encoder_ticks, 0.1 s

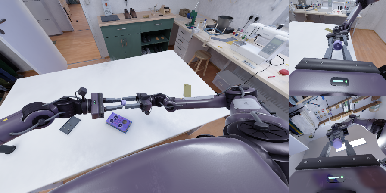R joints 48 57 -93 105 27 53 80, 404 -20 253, -1 94 34, -97 -9 24, 46. L joints 85 66 -104 123 -15 27 -116, 404 11 261, 0 -94 -33, -100 1 -2, 30. Torso joints 722. Base. Camera 124 -24 664, 56 -19 -81, -33 -95 0
2597,2693,988,3239,2352,2656,2959,46,3011,2796,866,3442,1882,2353,725,30,722,0,0,2048

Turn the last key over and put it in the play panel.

2592,2698,990,3235,2355,2666,2962,46,3014,2808,867,3446,1877,2359,726,26,722,0,0,2048
